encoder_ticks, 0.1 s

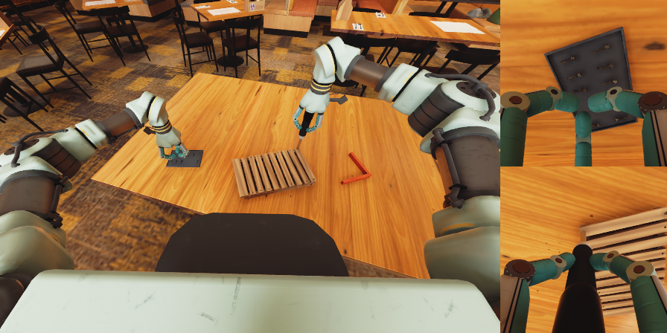R joints 91 30 -90 73 -126 109 38, 603 -201 169, 3 0 -100, -87 50 -2, 22, tips 0 -19 146, 14 8 145, -18 11 145. L joints 70 45 -78 81 -136 104 16, 549 322 44, 0 0 -100, 97 22 0, 12, tips 0 14 132, 12 -7 132, -12 -7 133. Torso joints 332. Base. Camera 96 3 597, 59 1 -81, 2 -100 0
3081,2388,1028,2882,620,3287,2485,22,0,-19,146,14,8,145,-18,11,145,2845,2563,1166,2975,498,3229,2225,12,0,14,132,12,-7,132,-12,-7,133,332,0,0,2048

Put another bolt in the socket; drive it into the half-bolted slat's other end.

3053,2383,1027,2867,617,3264,2486,7,-2,1,135,-10,-6,130,6,-4,130,2846,2558,1164,2964,499,3229,2220,12,0,14,132,12,-7,132,-11,-7,132,332,0,0,2048
